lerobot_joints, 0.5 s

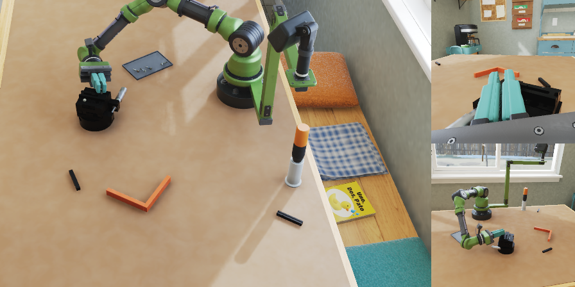R joints 36 75 36 72 8 117 0, 455 73 114, -20 97 14, 97 17 16, 7. Camera 364 1585 1354, -13 -70 -70, -99 14 4
{"j1.pos": 36.3, "j2.pos": 74.6, "j3.pos": 35.6, "j4.pos": 72.2, "j5.pos": 8.0, "j6.pos": 117.1, "j7.pos": -0.4, "grip.pos": 7}

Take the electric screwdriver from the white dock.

{"j1.pos": 36.4, "j2.pos": 74.4, "j3.pos": 35.7, "j4.pos": 72.4, "j5.pos": 8.1, "j6.pos": 117.1, "j7.pos": -0.4, "grip.pos": 23}
